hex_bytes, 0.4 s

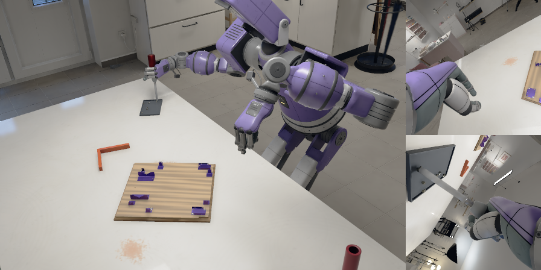R -344 837 1849, -100 5 0, -1 -7 -100, 0, tips 35 64 102, 20 40 65, 5 39 65, -10 37 58. L 85 664 947, 0 100 0, 68 0 73, 5, tips 15 -32 124, 15 -62 125, 7 -44 74, -10 -41 66. Base. Camera 983, -3 55 84, 100 6 0

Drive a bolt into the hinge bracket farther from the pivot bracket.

8278AE7EF7B3801809FFF800800800800800800800800800800800800800800800800800800F1A800800800800800800800800800800800800800800800
